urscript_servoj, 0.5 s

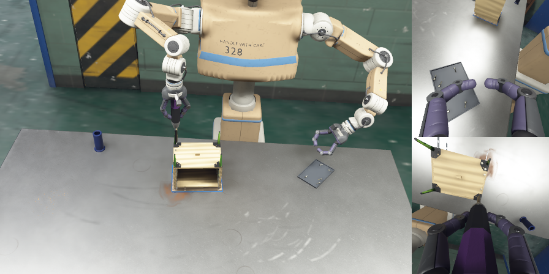R joints 127 35 -126 113 -68 24 -123, 359 -282 305, -4 -1 -100, 26 -97 0, 26, tips 0 -25 146, 0 17 146. L joints 4 67 -32 94 -50 23 125, 281 309 99, 15 -75 -65, -89 -39 25, 13, tips 0 15 130, 0 -14 130. Torso joints 581. Base. Camera 1726 -138 1416, -75 -1 -66, -4 100 3
servoj([2.2100, 0.6086, -2.1961, 1.9675, -1.1881, 0.4125, -2.1385]) # right
rq_move(203) # right
set_thumb([0.000, -0.025, 0.146]) # right
set_index([0.000, 0.017, 0.146]) # right
servoj([0.0683, 1.1651, -0.5575, 1.6354, -0.8679, 0.4038, 2.1844]) # left
rq_move(229) # left
set_thumb([0.000, 0.015, 0.130]) # left
set_index([0.000, -0.014, 0.130]) # left
set_torso([0.581])
set_base([0.000, 0.000, 0.0000])

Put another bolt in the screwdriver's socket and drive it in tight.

servoj([2.2095, 0.6087, -2.1945, 1.9685, -1.1869, 0.4096, -2.1361]) # right
rq_move(233) # right
set_thumb([0.000, 0.002, 0.134]) # right
set_index([0.000, -0.020, 0.125]) # right
servoj([0.3544, 1.0324, -0.7072, 1.8593, -1.2635, -0.4664, 2.6500]) # left
set_thumb([0.000, 0.014, 0.130]) # left
set_base([0.000, 0.000, 0.0002])
